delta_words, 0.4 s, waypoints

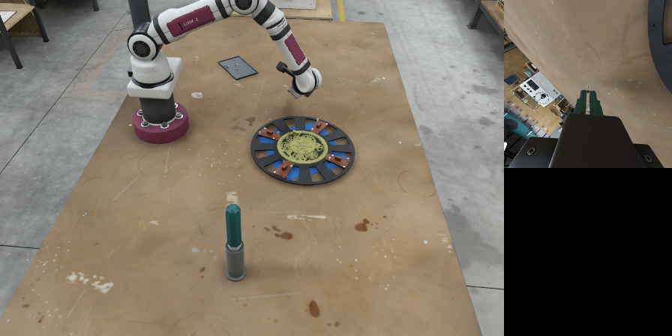R 149 746 1173, -4 60 80, -66 58 -47, 6. Camera 1563, 0 69 72, 100 0 0

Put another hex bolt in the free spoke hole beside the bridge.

R right 32 up 3 near 73 tipaway 8 cw 28 tipleft 17 close 5
